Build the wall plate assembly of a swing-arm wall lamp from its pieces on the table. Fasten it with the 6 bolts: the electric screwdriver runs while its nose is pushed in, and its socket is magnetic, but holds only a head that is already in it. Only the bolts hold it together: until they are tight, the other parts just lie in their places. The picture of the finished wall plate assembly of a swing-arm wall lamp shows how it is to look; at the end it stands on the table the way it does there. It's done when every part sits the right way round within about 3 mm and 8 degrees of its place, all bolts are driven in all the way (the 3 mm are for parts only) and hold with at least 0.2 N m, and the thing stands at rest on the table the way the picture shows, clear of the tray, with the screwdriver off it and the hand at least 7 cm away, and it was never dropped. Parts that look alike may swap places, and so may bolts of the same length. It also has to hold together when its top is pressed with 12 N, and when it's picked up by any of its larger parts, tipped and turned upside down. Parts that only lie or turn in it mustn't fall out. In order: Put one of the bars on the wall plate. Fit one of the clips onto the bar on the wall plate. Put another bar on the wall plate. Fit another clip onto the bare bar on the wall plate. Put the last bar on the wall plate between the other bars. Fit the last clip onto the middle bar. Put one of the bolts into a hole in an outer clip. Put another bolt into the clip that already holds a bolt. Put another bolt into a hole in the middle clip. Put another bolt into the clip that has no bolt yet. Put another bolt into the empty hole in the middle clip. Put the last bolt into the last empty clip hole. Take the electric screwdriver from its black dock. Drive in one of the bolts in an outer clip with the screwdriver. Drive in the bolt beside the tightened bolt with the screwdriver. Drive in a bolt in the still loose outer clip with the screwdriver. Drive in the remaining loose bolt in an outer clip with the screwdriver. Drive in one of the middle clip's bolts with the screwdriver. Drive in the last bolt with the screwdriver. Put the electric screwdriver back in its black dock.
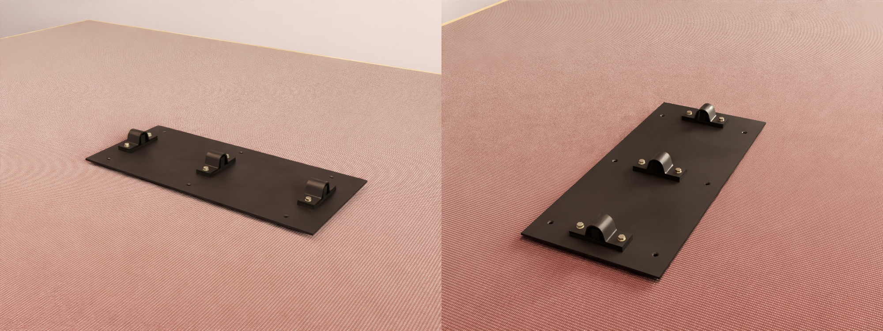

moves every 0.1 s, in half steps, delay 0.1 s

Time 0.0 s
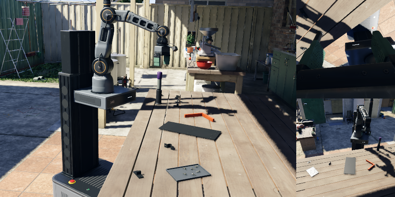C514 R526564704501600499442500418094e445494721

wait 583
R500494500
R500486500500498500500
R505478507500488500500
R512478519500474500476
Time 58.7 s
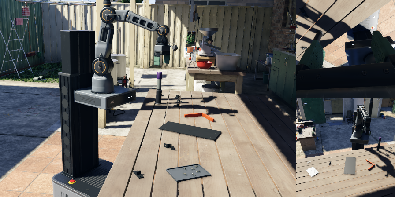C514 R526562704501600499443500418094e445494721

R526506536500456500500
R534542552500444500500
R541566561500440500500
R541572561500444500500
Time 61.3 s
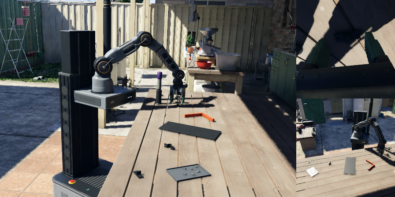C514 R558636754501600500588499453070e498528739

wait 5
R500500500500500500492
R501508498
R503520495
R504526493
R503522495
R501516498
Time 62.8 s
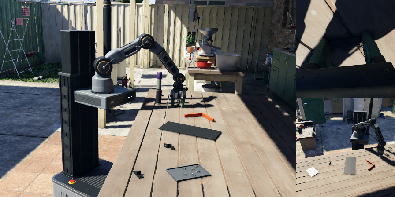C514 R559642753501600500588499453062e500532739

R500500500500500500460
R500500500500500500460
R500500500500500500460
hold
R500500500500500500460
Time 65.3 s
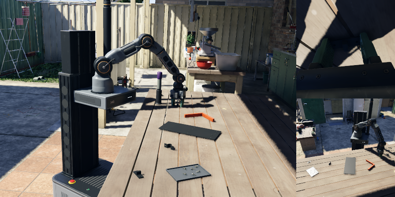C514 R559642753501600500588499453054e500531739

R491440464500522500500
R483444434500534500500
R481456410500542500500
R479466397500542500500
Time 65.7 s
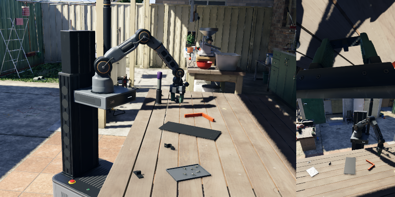C514 R557631745502600500580499440054e495523734

R480472396499542502500
R478478395499540502500
R478482395499540502500
R478484395500540500500
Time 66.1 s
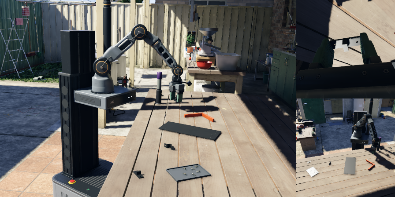C514 R552625723501600500558499419054e490516723

R477488396500540500500
R477488396498538499500
R476492394497538501500
R476494394499538502500
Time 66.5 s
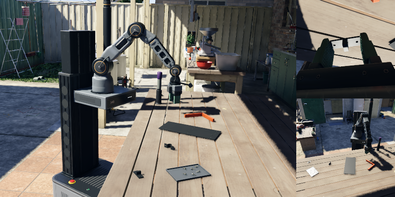C514 R547622701502600500532499405054e487514713

R476498394500540500500
R475500393500540500500
R475504393498540499500
R475508393497540501500
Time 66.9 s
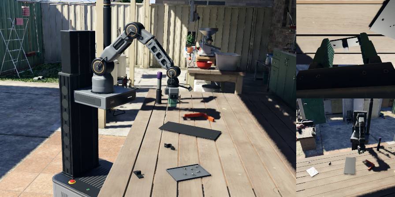C514 R542621678501600500504500400054e484514702

R476514394499542502500
R477522396500544500500
R480534407500542500500
R484550428498536499500
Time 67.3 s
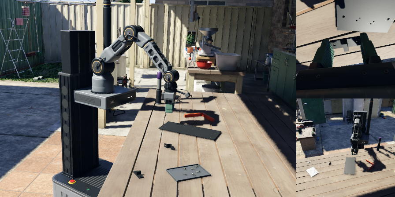C514 R537624655501600500473500404054e483519691

R489554455498526499500
R495538481498514499500
R499518497
hold
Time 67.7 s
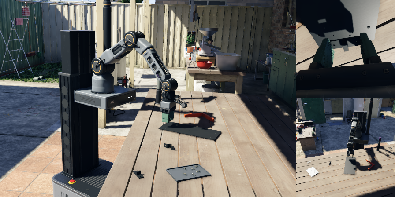C514 R535634645501600499454500411054e485527683

hold
R500500500
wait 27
R500502500
R501512503
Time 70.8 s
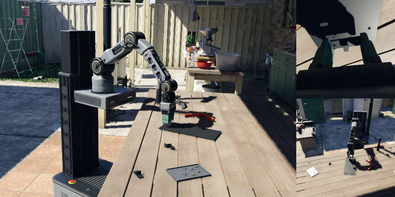C514 R535634645501600499454499411054e485527683

R504522505
R504526505
R502520504
R501514503
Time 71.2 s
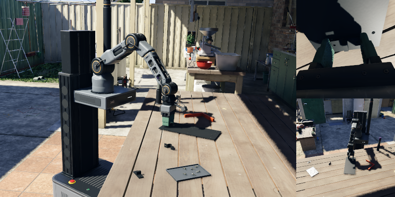C514 R535639646501600499454499411054e487529683

R501508503
hold
hold
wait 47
R501502498497500501514
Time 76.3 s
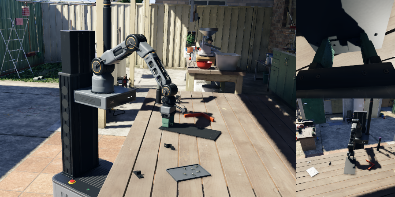C514 R535640646501600499454499411054e487530683

R501502498497500501508
R501502498500500500500
hold
R499496502
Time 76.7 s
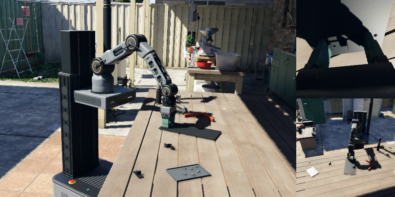C514 R535640646501600498455499411068e488531683

R500488500
R499470502500500500508
R498448503
R499426509500496500500
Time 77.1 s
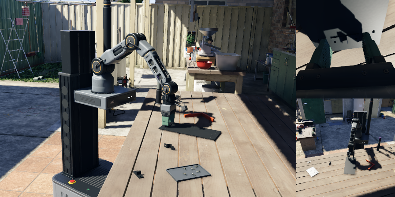C514 R535636646501600498455499411062e487529683

R501410514500490500500
R500400523500484500500
R501398533500476500500
R503402543500472500500
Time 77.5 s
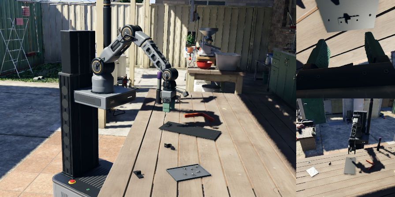C514 R535617650501600498462499407070e481518689

R503406555502468501500
R501412566501466503500
R499420573499464502500
R498428580500462500500
